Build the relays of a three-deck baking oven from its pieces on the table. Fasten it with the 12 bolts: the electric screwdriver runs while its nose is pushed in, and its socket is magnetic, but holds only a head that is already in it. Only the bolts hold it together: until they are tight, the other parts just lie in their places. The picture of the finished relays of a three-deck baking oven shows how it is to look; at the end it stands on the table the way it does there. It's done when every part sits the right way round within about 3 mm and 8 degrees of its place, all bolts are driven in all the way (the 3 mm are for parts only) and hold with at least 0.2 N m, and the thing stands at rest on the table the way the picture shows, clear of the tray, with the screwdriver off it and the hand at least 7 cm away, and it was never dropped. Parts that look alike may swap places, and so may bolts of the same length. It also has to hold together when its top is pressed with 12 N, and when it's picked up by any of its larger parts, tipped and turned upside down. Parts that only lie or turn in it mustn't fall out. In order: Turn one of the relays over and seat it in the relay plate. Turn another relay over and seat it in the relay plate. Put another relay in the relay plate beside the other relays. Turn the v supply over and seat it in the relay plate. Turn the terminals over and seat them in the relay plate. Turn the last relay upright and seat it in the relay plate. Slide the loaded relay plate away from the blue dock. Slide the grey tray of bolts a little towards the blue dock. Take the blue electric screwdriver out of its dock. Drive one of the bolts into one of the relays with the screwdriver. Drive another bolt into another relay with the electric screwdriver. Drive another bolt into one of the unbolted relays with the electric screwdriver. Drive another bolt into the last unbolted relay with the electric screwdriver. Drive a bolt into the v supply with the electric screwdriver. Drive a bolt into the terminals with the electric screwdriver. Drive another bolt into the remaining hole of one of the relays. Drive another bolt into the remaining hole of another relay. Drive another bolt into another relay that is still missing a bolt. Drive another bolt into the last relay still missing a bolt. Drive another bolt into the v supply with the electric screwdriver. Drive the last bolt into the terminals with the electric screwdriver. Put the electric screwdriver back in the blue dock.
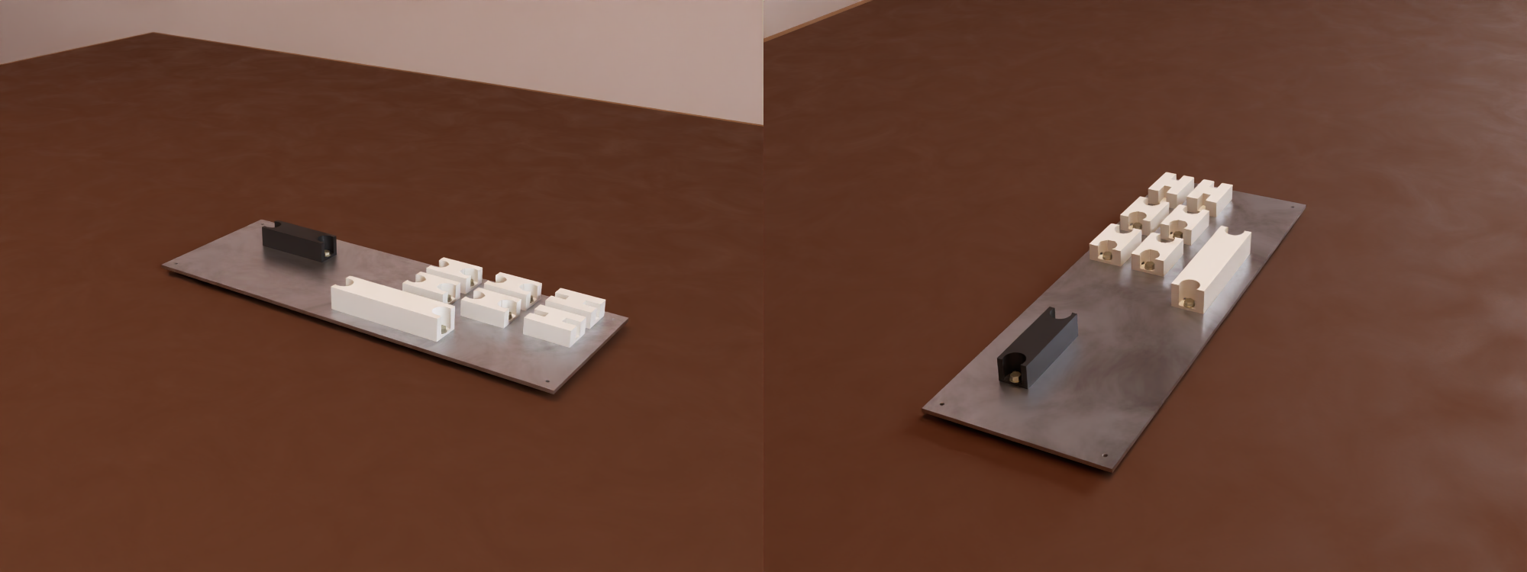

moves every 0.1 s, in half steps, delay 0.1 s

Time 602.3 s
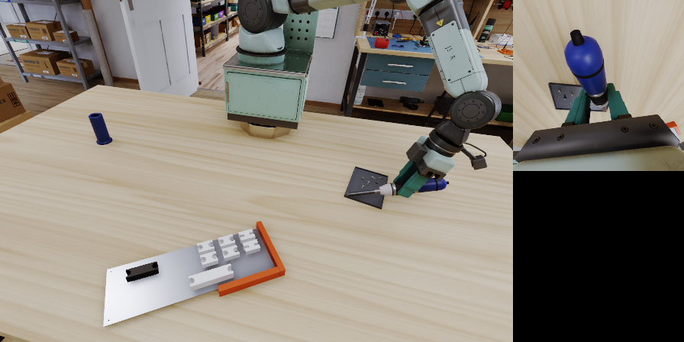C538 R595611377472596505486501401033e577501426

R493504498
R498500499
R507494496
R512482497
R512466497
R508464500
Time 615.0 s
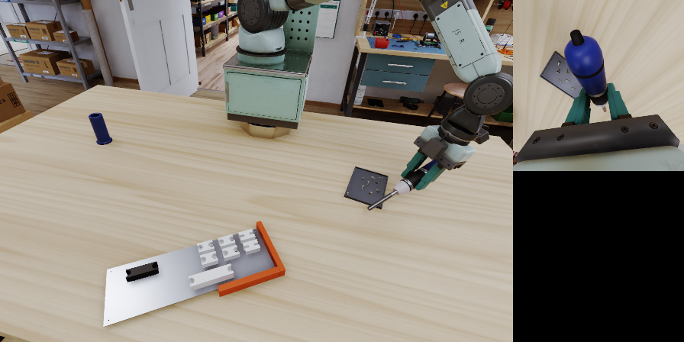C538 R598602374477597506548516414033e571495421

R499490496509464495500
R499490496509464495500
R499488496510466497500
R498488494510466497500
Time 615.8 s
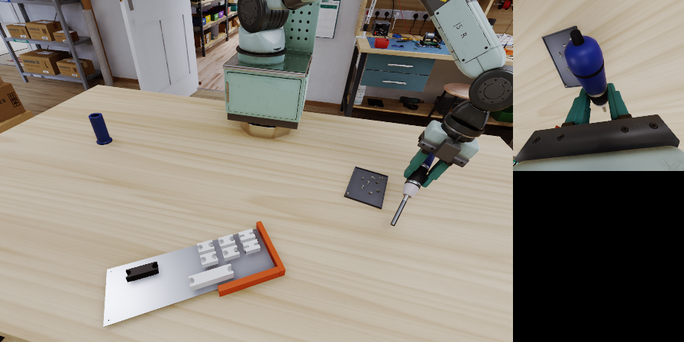C538 R597598372479597508586522454033e565493416

R497490495509466495500
R498490494509464495500
R498488492509464495500
R498488494509464495500
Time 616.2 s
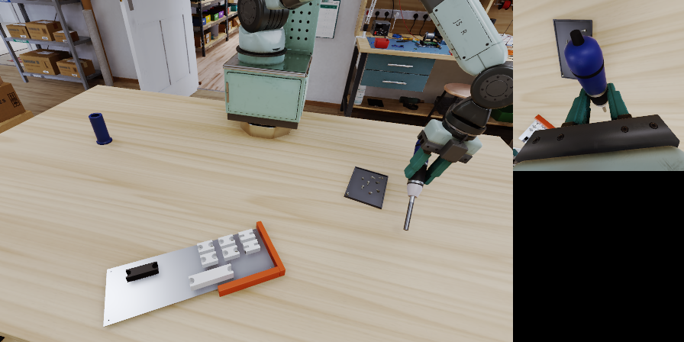C538 R596596370480598509596521481033e562492414

R497490495509466495500
R497492495509464494500
R498492494509464494500
R496492493507464496500
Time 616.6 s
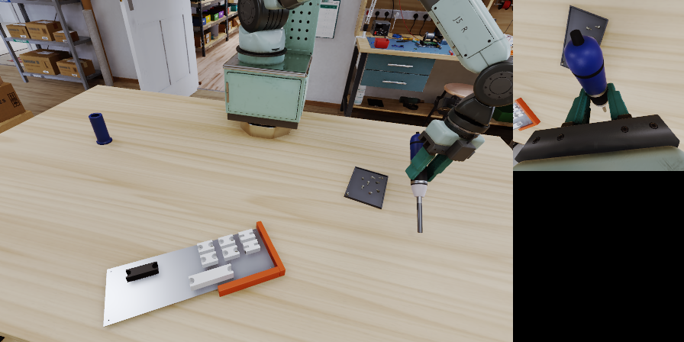C538 R596594369482598510598517509033e559491412

R498492494507464496500
R498492494509464494500
R498494494509466494500
R498494492507464494500
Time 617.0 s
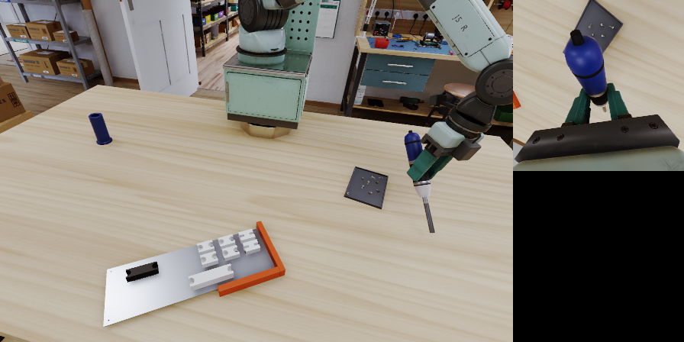C538 R595593368483598511592512536033e556492409

R498494492507464494500
R498496494507464494500
R498498492507464494500
R498498494507464494500
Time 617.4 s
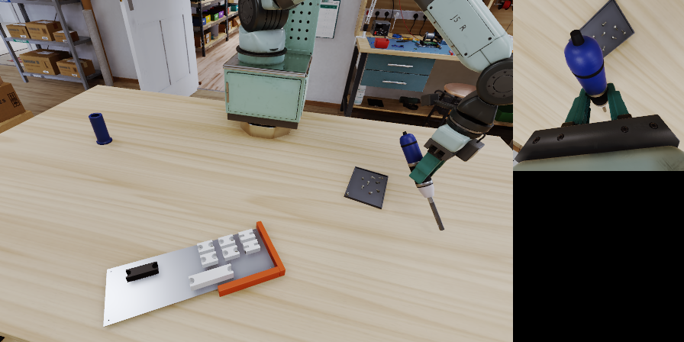C538 R595592366484598512579506561033e553492407

R498496492507466494500
R498498492507464494500
R498498492507464494500
R498500494507464494500
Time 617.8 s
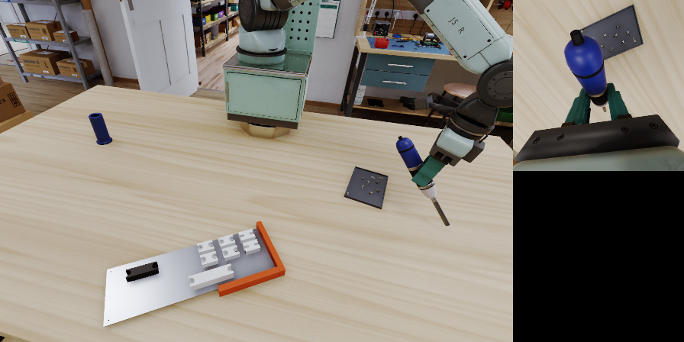C538 R595592365486598513560498580033e551494405

R498502492507466494500
R498502494507464494500
R498500492506464492500e482512486
R498502492504464493500
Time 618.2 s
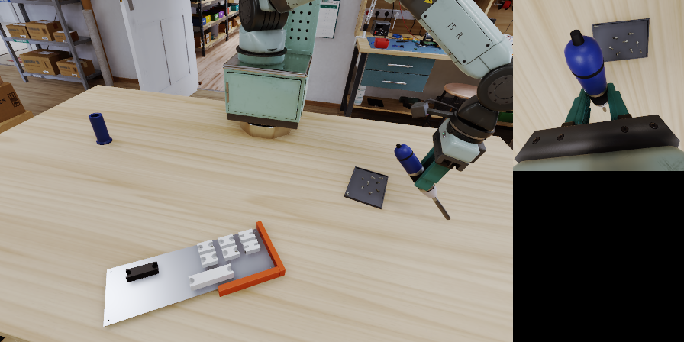C538 R594593363487598514535492593033e548496403

R498504492504464493500
R500504492506464492500
R498504492506464492500
R498504494504464493500
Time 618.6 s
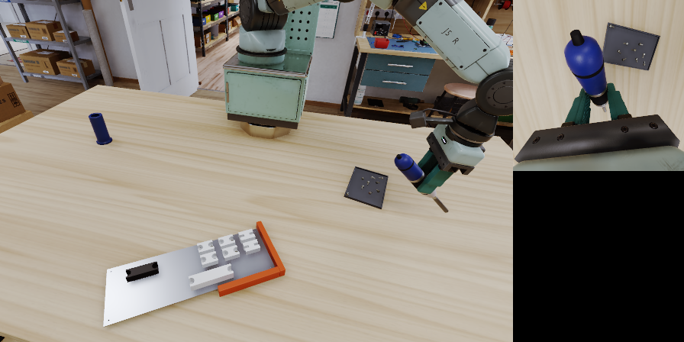C538 R594594362489598515508486599033e545498400

R498506492504466493500
R500506492504466493500
R500506492504464493500
R500506494504464493500
